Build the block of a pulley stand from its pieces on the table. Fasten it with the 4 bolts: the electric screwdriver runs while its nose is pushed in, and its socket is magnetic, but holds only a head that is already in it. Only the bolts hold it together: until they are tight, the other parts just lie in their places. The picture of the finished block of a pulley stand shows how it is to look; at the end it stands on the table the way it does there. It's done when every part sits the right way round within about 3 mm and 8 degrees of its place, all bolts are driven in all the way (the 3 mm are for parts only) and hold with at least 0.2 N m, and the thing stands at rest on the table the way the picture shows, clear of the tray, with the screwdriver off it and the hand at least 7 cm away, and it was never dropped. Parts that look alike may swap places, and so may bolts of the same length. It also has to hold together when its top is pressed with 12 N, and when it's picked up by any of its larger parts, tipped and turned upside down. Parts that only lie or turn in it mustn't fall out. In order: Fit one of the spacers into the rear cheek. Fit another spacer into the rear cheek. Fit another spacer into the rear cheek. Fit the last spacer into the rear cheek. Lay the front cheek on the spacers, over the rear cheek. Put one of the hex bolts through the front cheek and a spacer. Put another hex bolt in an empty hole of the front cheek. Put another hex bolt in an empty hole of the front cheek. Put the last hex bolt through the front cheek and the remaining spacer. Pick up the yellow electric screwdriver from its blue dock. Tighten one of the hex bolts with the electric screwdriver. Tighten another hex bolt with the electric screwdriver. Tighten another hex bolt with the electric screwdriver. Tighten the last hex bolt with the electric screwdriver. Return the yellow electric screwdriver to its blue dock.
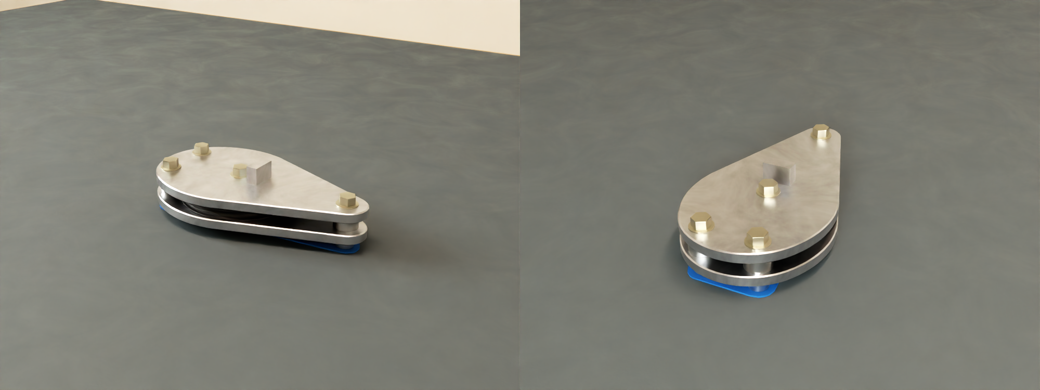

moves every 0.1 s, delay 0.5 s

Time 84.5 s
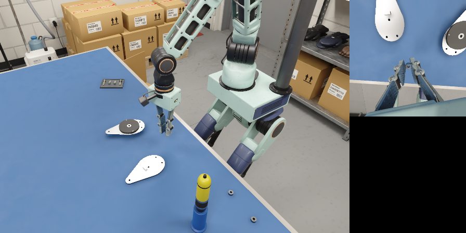C540 R489666435502600500423501563016e547532454

R448500510500505501500
R449500510500505501500
R453503510500505501500
R460507509500505501500
R472513505500504501500
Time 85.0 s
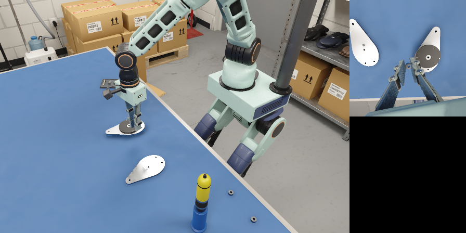C540 R461666442502600500430501572016e531541448

R483517503499503501500
R491517501
R497513500e496507496
R500507501
hold
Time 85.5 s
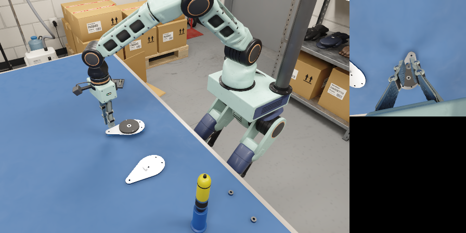C540 R436668448502600501437500578016e513553447

hold
hold
hold
hold
hold
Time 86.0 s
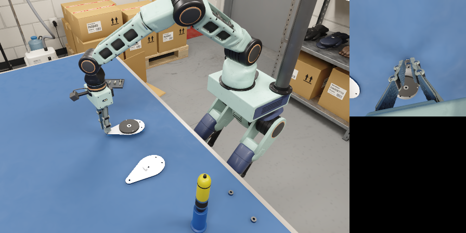C540 R433674448501600500439501579016e508559446

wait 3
R500501499
R501504499
R501506499
R500506500
R500505501
R500503500
R500502500
R500502501
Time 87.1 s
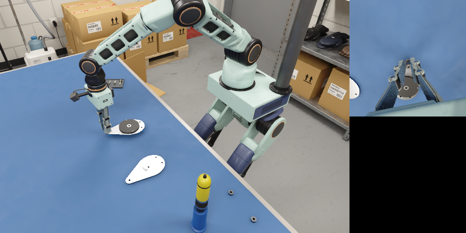C540 R433675448501600500439501579016e508559446

R500502501
R500502500
R500502500
R500500500
hold
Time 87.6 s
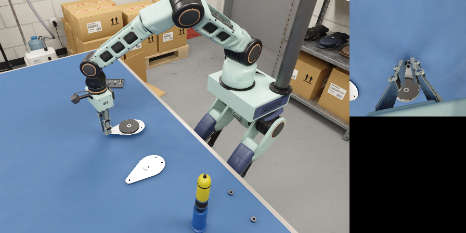C540 R433677448501600500438501579016e507560445

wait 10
R500500500500500500515
R500500500500500500505
hold
hold
hold
hold
